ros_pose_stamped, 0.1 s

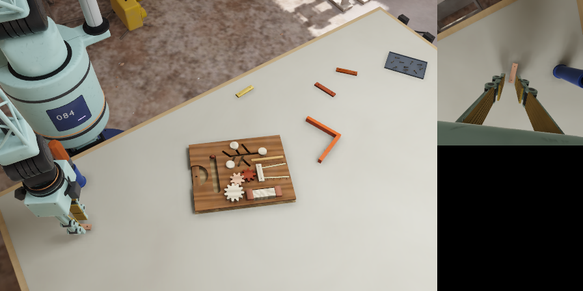R 507 -124 55, 4 0 -100, -86 51 -3, 32. Base. Camera 1094 -7 1103, -47 29 -83, 54 84 -1
pose: {position: {x: 0.5071, y: -0.1240, z: 0.0550}, orientation: {x: -0.496, y: 0.868, z: -0.008, w: 0.016}}
gripper: {position: 0.0320}
base: {forward: 0.0000, left: 0.0000, turn_left: 0.000}

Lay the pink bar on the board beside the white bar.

pose: {position: {x: 0.4950, y: -0.1306, z: 0.0447}, orientation: {x: -0.463, y: 0.886, z: -0.005, w: 0.008}}
base: {forward: -0.0001, left: 0.0000, turn_left: 0.000}
